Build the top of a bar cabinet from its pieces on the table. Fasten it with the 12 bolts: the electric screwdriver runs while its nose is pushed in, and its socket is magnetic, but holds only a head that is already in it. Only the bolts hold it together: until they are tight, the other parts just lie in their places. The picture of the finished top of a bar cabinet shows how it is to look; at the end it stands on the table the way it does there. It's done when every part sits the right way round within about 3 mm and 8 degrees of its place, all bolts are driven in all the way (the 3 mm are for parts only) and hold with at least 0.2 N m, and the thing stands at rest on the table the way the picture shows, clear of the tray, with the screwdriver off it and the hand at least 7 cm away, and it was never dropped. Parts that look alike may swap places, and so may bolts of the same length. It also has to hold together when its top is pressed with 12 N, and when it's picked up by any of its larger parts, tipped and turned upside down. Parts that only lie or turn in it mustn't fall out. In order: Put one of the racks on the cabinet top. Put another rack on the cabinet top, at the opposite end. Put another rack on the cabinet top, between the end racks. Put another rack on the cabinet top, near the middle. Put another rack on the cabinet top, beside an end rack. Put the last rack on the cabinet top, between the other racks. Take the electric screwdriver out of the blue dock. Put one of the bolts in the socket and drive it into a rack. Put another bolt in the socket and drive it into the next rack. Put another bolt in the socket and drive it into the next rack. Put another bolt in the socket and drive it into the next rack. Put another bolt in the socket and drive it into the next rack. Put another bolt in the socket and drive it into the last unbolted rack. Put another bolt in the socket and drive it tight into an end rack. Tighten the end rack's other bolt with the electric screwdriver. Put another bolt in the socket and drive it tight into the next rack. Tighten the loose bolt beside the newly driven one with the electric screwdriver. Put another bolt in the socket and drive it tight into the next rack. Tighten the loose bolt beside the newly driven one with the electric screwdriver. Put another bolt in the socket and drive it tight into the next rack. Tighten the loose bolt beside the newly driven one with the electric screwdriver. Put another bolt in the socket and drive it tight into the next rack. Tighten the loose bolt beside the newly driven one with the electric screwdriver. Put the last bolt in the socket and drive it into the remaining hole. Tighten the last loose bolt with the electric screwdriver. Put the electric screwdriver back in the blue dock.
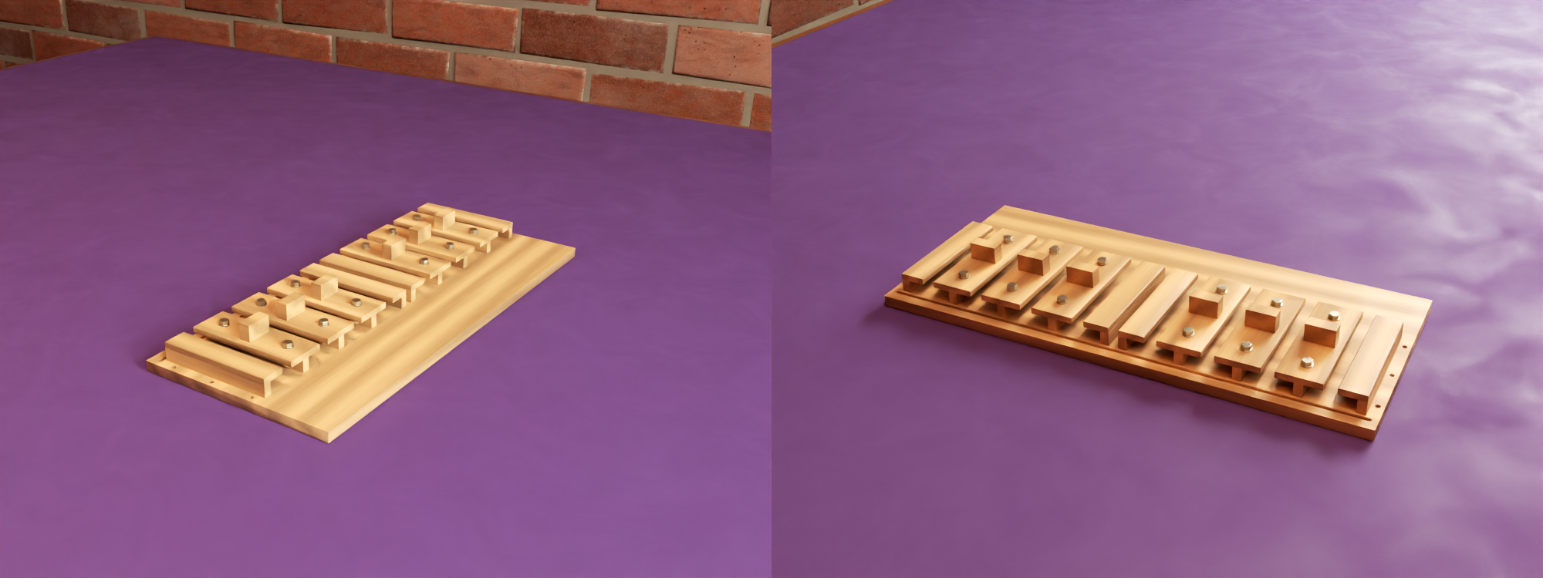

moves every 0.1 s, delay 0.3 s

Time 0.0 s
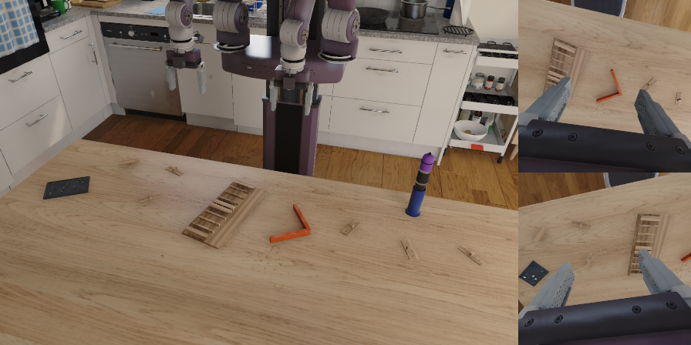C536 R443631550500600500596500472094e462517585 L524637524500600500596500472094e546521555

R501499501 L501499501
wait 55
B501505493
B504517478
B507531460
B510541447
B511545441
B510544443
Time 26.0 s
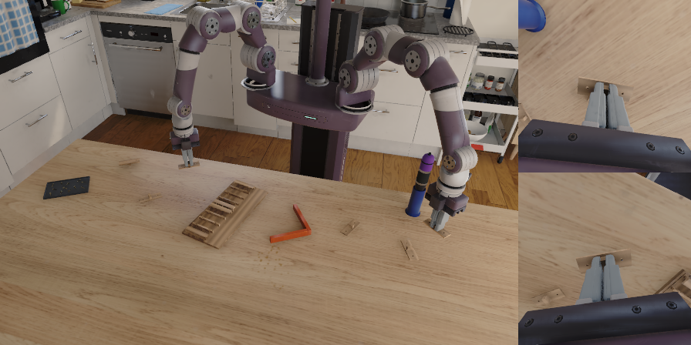C536 R439704549502600503591497542007e459584568 L622697462501600499548499413007e605586503

R532496487499452496500 L448496518
R531497486499452497500 L448500519e471493510
R531497485499452497500 L448502519
R530498486498453497500 L447503518
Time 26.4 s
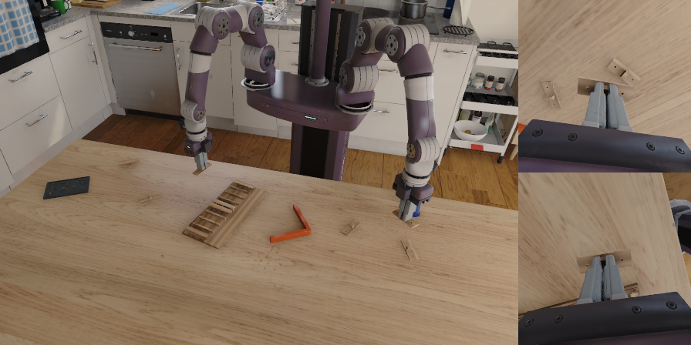C536 R452703543504600506542493590007e467582563 L600694468501600500548499413007e592579507

R529498486497453497500 L448502517
R529500486496453498500 L450502517
R529500486496454499500 L457501515
R529500487495457499500 L469501511
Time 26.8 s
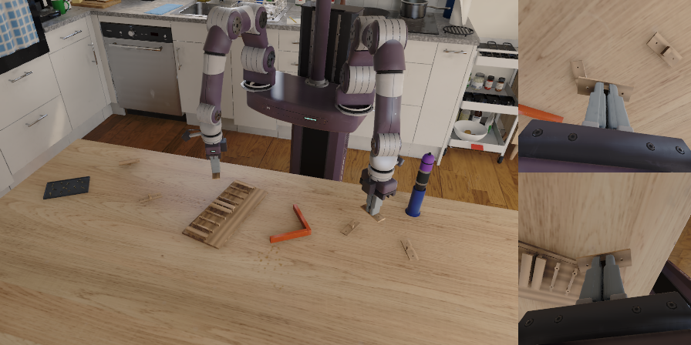C536 R465702536502600506474495596007e476582559 L578695475501600500548499412007e579577510

R529501488496463499500 L481501507
R526506488497473500500
R520509490498483500500
R514510494
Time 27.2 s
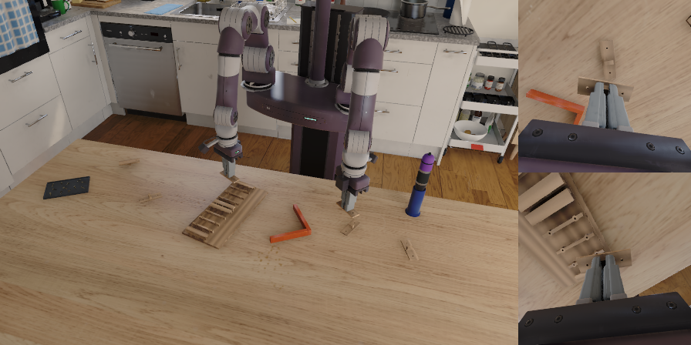C536 R477703531500600502422499563007e485581557 L565696480500600500548500412007e571577512

R508507497 L499499501
R503504499499500500500
hold
hold
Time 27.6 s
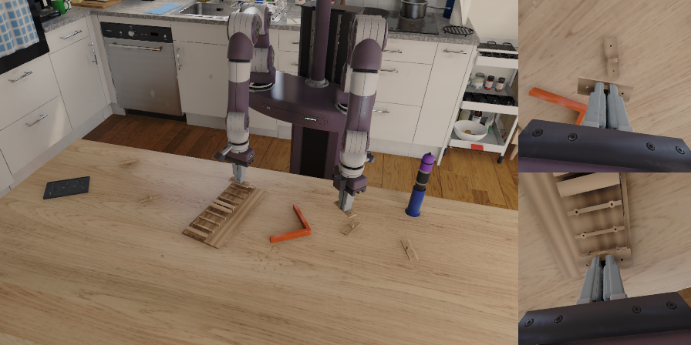C536 R484707527500600500414500550007e489585553 L564696480500600500548500412007e571577512

hold
hold
R500499501
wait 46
R499501501
R499504501
R498507501
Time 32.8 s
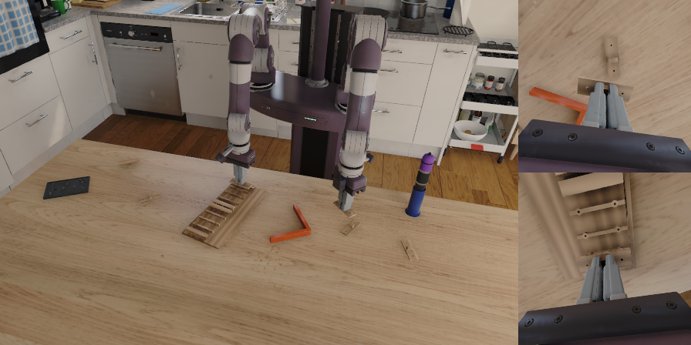C536 R484707527500600500414500550007e489585553 L564696480500600500548500412007e571577512

R498510501
R498510501500499499500
R499507500
R499505501500500500500
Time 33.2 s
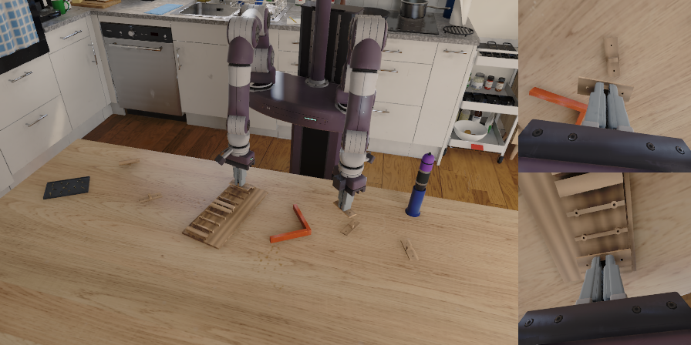C536 R483710527500600500414500550007e488587552 L564696480500600500548500412007e571577512

R500503501
hold
hold
hold
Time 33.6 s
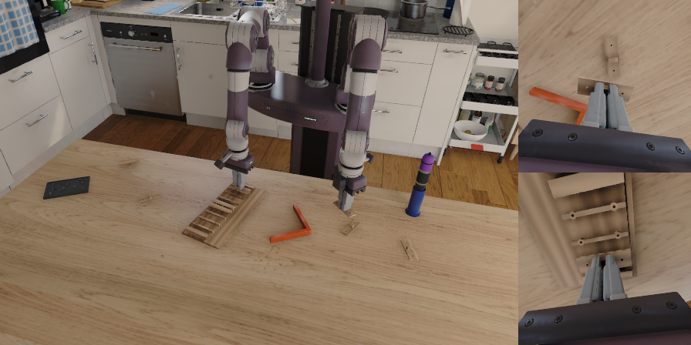C536 R483713527501600500413500550007e487590551 L564696480500600500548500412007e571577512

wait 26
R500501501500500500514
R500501501500500500511
hold
hold
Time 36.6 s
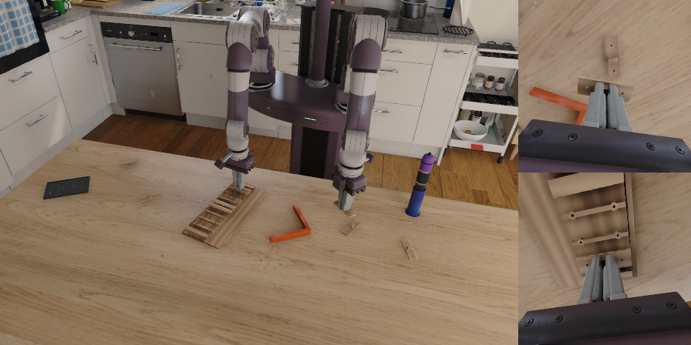C536 R483713527500600500413500550015e487590551 L564696480500600500548500412007e571577512

hold
R500496501
R500490501
R496483503500503500500
R490478506501508499500
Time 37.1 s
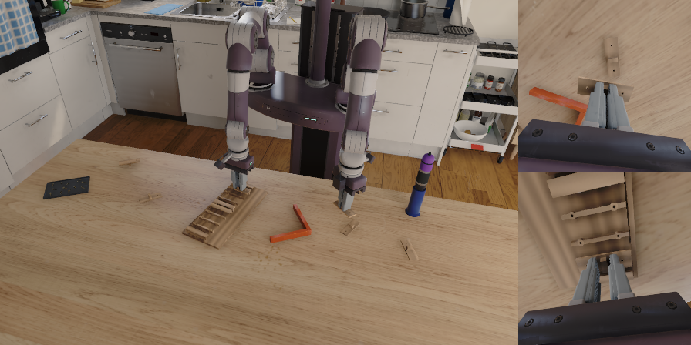C536 R483713527500600500413500550018e488590551 L564696480500600500548500412007e571577512

R479478512503516499500
R468482519504525499500
R460487524504532500500
R456490528503536501500
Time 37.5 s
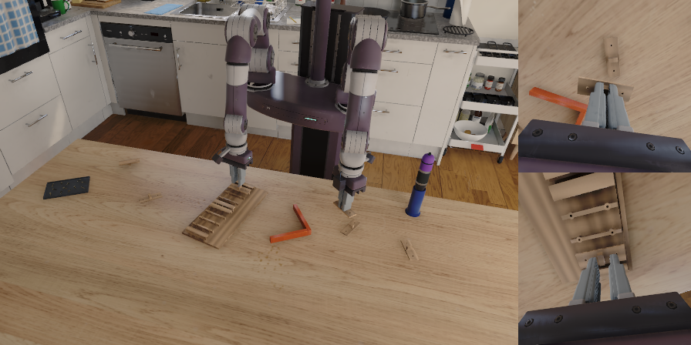C536 R480706529501600501418501557018e485583555 L564696480500600500548500412007e571577512

R455491529502538502500
R454491529500538502500
R455491527499537503500
R457490525499535503500
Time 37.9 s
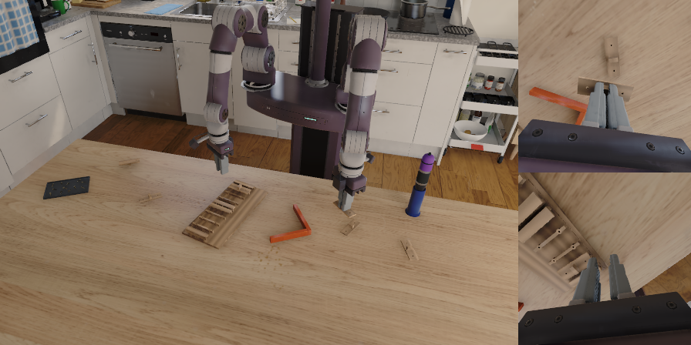C536 R463700538503600504452498588018e473579563 L564696480500600500548500412007e571577512

R464492521499529503500
R473495516499521503500
R485498510500512502500
R494499505500505501500
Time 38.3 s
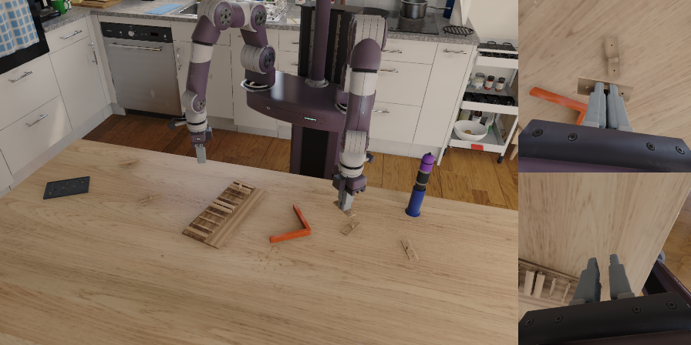C536 R445696549502600500502500600018e464576572 L564696480500600500548500412007e571577512

hold
hold
hold
hold
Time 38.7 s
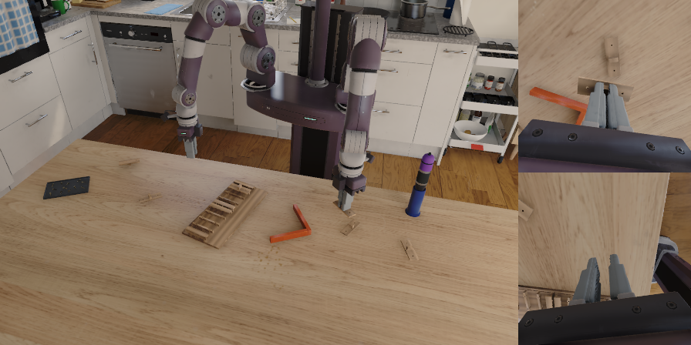C536 R439696552500600499518501598018e463576574 L564696480500600500548500412007e571577512

B502494500
B506481500
B510466501
B513455501
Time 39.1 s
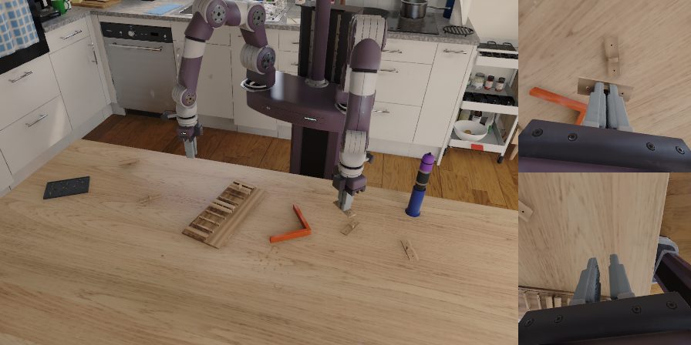C536 R439696552500600499518501598018e462576574 L564696480500600500548500412007e570577512

B514450501
R499500501500500500500 B514453501
B511462501
B507477500
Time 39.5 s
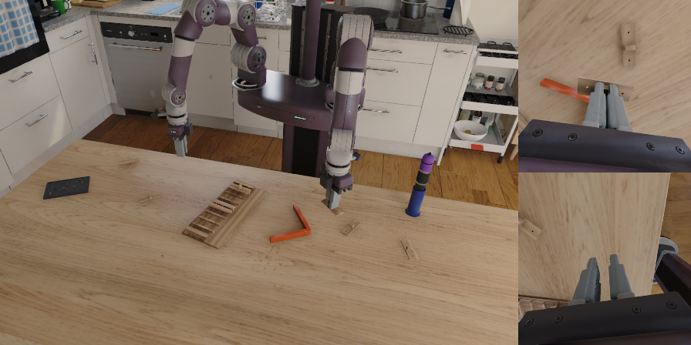C536 R424696556500600499517500598018e444576578 L549696484500600500548500413007e553577516

hold
hold
hold
hold
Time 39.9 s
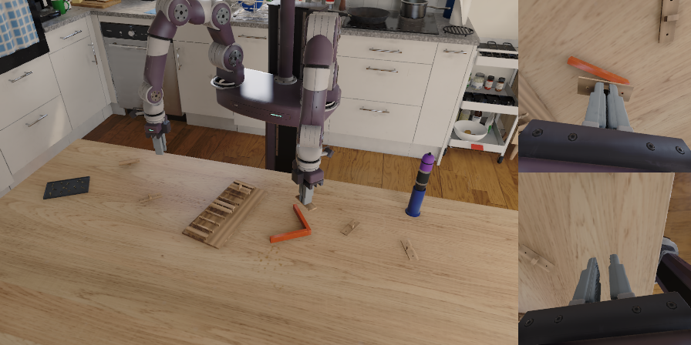C536 R409696559500600499517500599018e434576581 L534696487500600500549500413007e542577519

hold
hold
hold
hold
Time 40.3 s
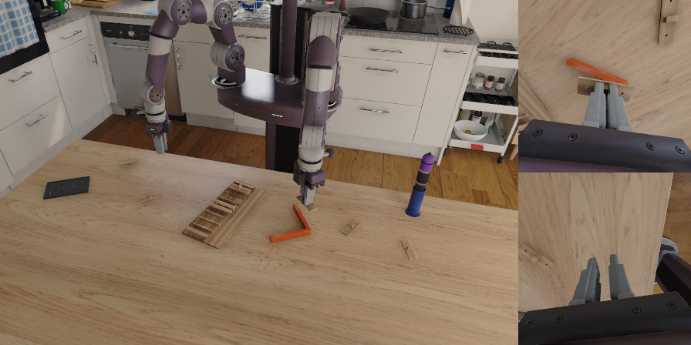C536 R411696559500600500517500599018e434576581 L536696487500600500549500413007e542577519

hold
hold
hold
hold
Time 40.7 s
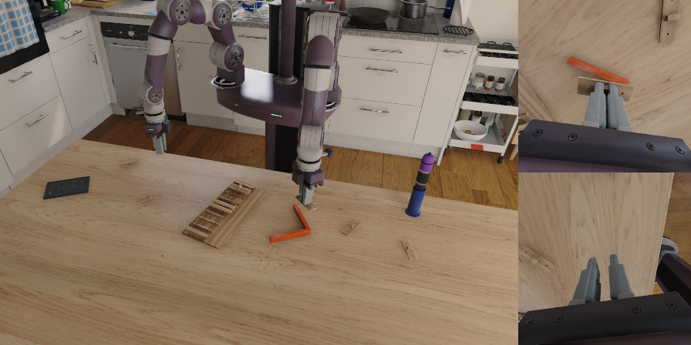C536 R410696559500600500517500599018e434576581 L535696487500600500549500413007e542577519

hold
hold
hold
hold
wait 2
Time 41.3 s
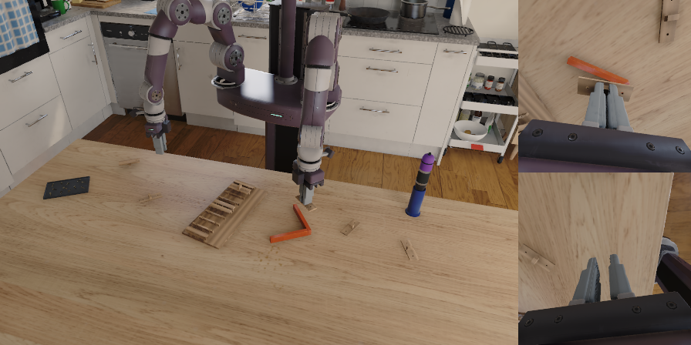C536 R410696559500600500517500599018e434576581 L535696487500600500549500413007e542577519

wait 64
R499499501501502500540 L497500500
R494500502503506501540 L490501500500498500500
R488502503505511503540 L480501499500495500500
R481504505508519505540 L466502497500493500500
R475504506511525507535 L455502497500491501500
R471504507512529509500 L448502496499490501500
R469504507512530512500 L445502496500489501500
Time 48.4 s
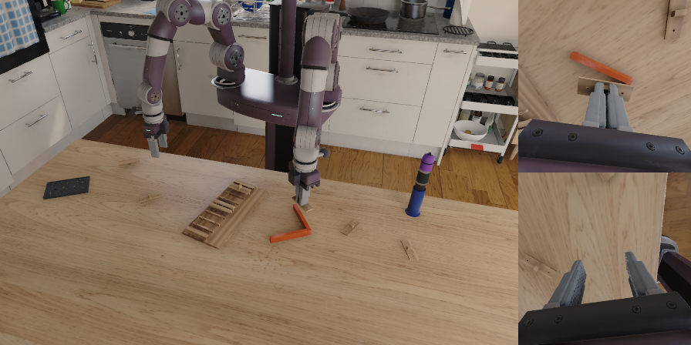C536 R407696560498600505529496596074e432579579 L529697486500600500553500415007e537579518

R468504507512530514500 L444503497500489501500
R468504507512529515500 L445503497500489501500
R468505508511528516500 L446503496500489501500
R469506508509524516500 L446503496500489502500
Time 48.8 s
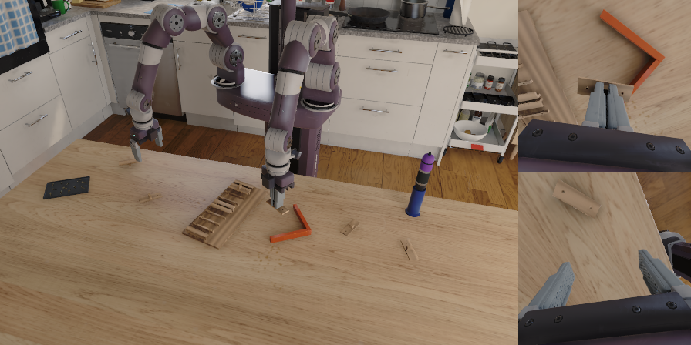C536 R394699562491597524566488574094e428587574 L507698484501600500565500424007e524583518

R472509507507518513500 L445504496499489502500
R477511506504512509500 L445504496499489501500
R484510504502506505500 L446506496500489501500
R491507502 L451508496500491501500
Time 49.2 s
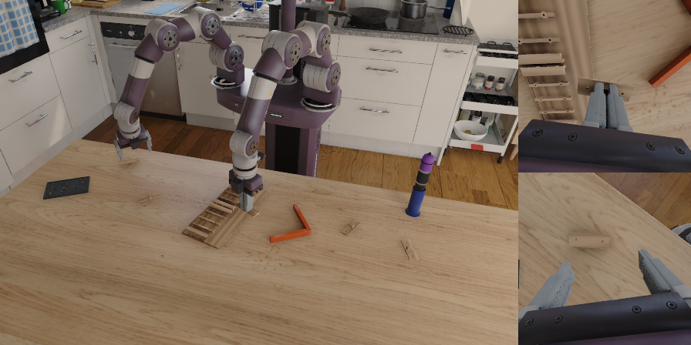C536 R381701565484589542591496542094e422598570 L484700483500600500576500435007e511591518

R496503501 L459511496500493501500
L469512497499496502500
L481511498499498502500
L490507499
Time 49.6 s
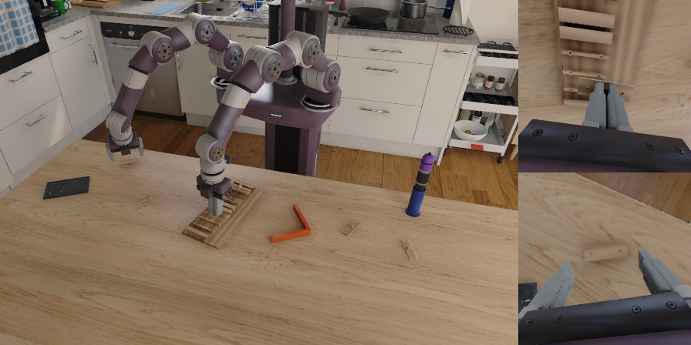C536 R375706567483587546594500535094e419603569 L463703481501600500585499447007e500603518

L497503500
hold
hold
L501499500
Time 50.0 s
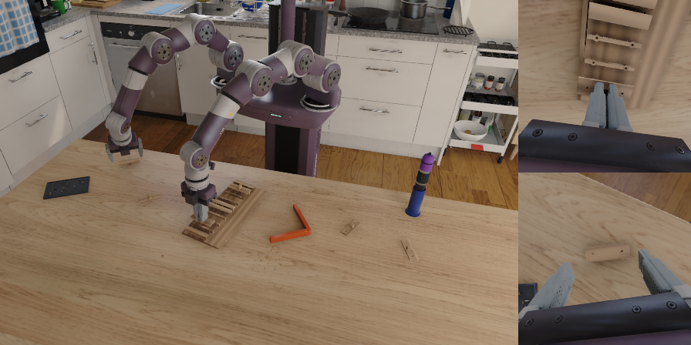C536 R374706567483587546594500535094e419603569 L455707480500600500586500450007e497609518

hold
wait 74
R501502502500501500500 L502501499
R501506504500503500500 L502504498500499500500
R501512506500505500500 L502508497
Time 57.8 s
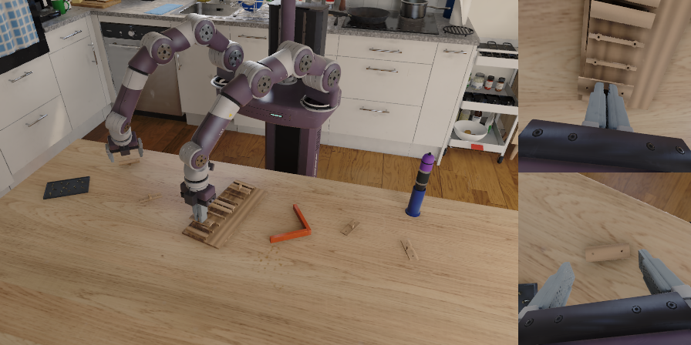C536 R374706567483587546594500535094e419603569 L455708480499600500586500449007e497609518

R501516508500505500500 L502510496
R500517509500504501500 L503510497
R500514508 L502507498
R500510506500501500500 L502504500
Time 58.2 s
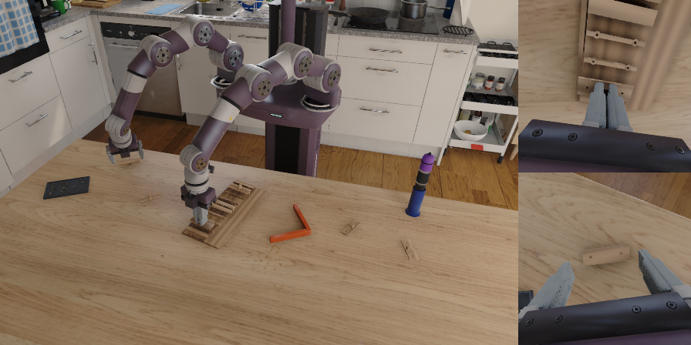C536 R374711569486587547596500529094e417607570 L455711479500600500587500450007e497612516

R500506505 L501502500
R501503503
hold
hold
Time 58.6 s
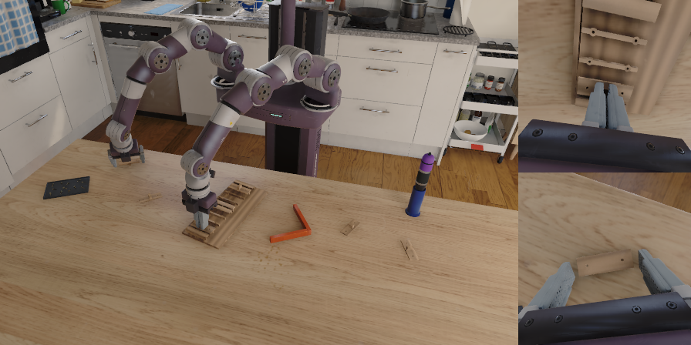C536 R374716572487587548596500527094e416611570 L455713478500600500587500450007e497614516

R501499500500500500472
hold
hold
hold
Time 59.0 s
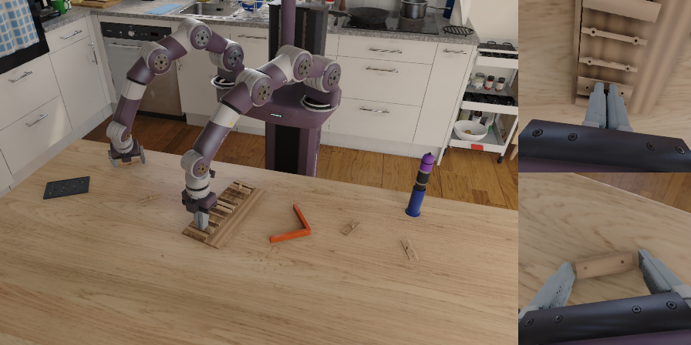C536 R374716572487587548596500527083e416612570 L455713478500600500587500450007e497614516

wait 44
L501501501
R501497500499500500500 L501500502500499500500
R501495500496500500500 L501499503
R501494501491500498500 L501500503
R502495501486500496500 L501501502
R502497501481500494500
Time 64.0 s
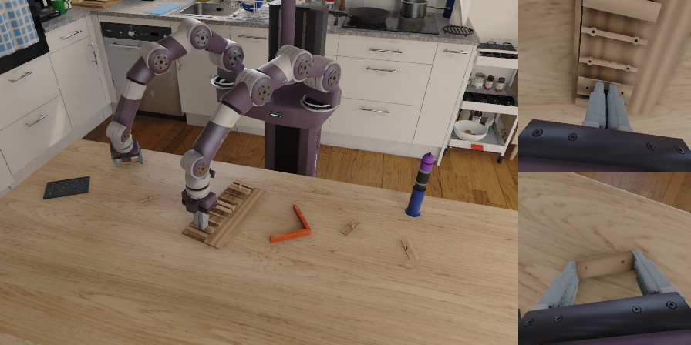C536 R374716572487587547596500527078e416610571 L455713478500600500587500451007e497614516

R501499500478500493500
R501499499477500493500 L501500501
R501498499476500494500
R501498500476500494500
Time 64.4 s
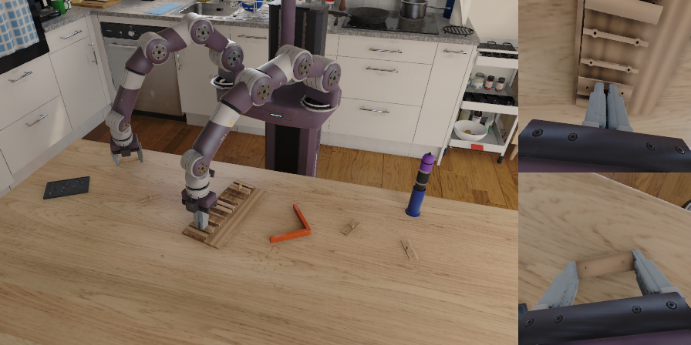C536 R374715572493596526596500527078e413602580 L455713479500600499587500451007e497614516

R500498501476501493500 L501500501500500500514
R500498500476500493500 L501500501500500500511
R500498500476500494500
R501499500476500494500
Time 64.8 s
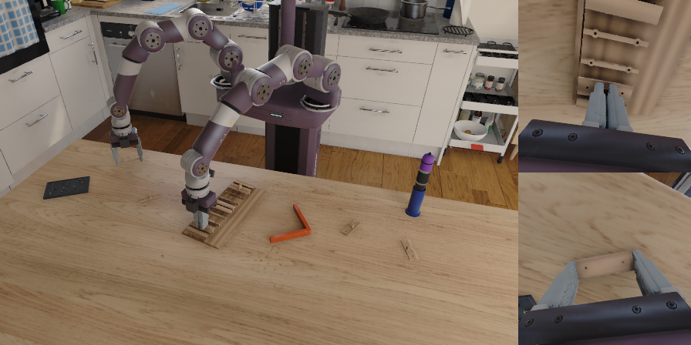C536 R374715572502600494596500527078e409599591 L455713479500600499587500451007e497614516

R501500499478500494500 L502497500
R501501499482500496500 L501492500
R501502499488500497500 L501486500500499501500
R501502500494500499500 L503478503501495502500
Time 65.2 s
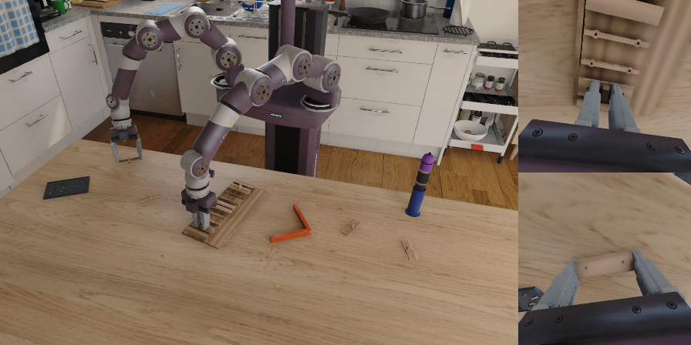C536 R374715572511592462596500527078e406605603 L455713479500600500587500451018e497614516

R502502500498500500517 L507473507503490504500
L512474514506482507500
L515477519509474510500
L518481522512470511500
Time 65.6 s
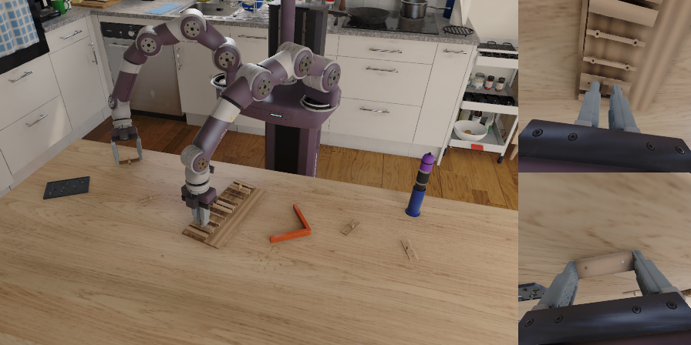C536 R374716572514585449596500527080e404609606 L456706480497600500589502455018e499605517

R501498500 L520483524515469511500
R501493500 L520484525517468510500
R501487500501501499500 L519483525518468509500
R500481499503505498500 L518483525519469508500
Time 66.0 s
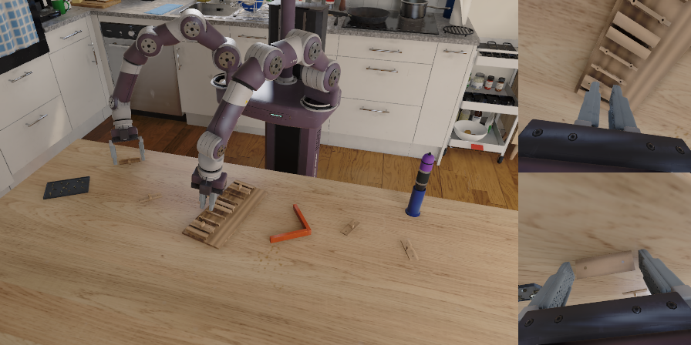C536 R374716572514585449596500527094e404609606 L462698487481598510598519492018e508592518

R499479499506511495500 L518482525521470508500
R498481499510519492500 L518482524523472507500
R497486499513525490500 L517483523524473506500
R496490500515530490500 L515485524525474505500
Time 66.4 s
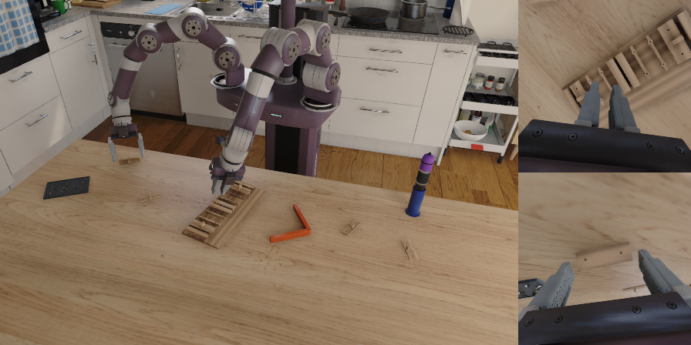C536 R374711571513586451598498522094e406603605 L469691498462590521587527541018e519584520

R496491500516533490500 L512487523524477504500
R497492499516534491500 L506495520519484503500
R497492499515535493500 L499503517513490502500
R496493498515536495500 L495507511507495501500
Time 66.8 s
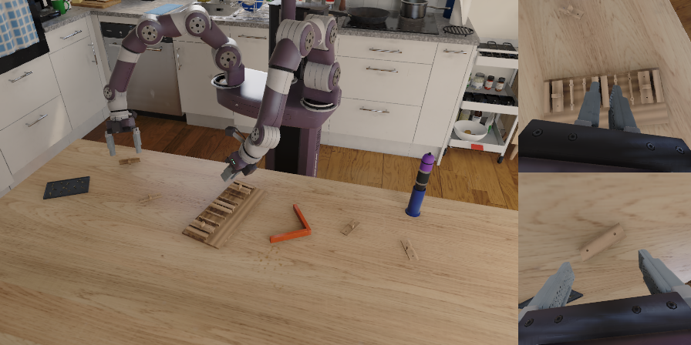C536 R372705571509593464597483482094e407595600 L476684508445577531561513578018e527580521

R496492498515536496500 L495507507
R497492499514536497500 L497504503
R497494500513534499460
R498500500510529501460
